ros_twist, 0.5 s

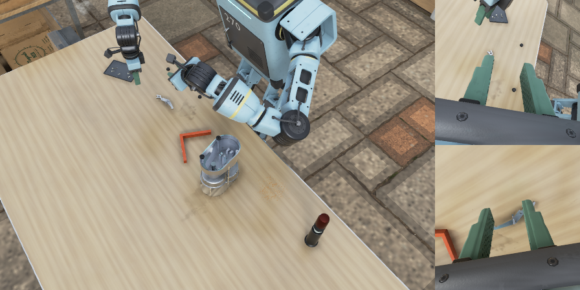R 483 -186 176, 3 5 -100, -31 -95 -6, 34. L 428 50 375, -3 -82 -57, -96 -14 25, 32. Base. Camera 878 887 1327, -33 -44 -83, -80 60 0

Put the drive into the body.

right_twist: {linear: {x: -0.146, y: 0.027, z: -0.156}, angular: {x: 0.18, y: 0.09, z: -1.24}}
right_gripper: {position: 0.034}
left_twist: {linear: {x: 0.000, y: 0.000, z: 0.000}, angular: {x: 0.00, y: 0.00, z: 0.00}}
left_gripper: {position: 0.032}
cmd_vel: {linear: {x: 0.000, y: 0.000}, angular: {z: 0.000}}
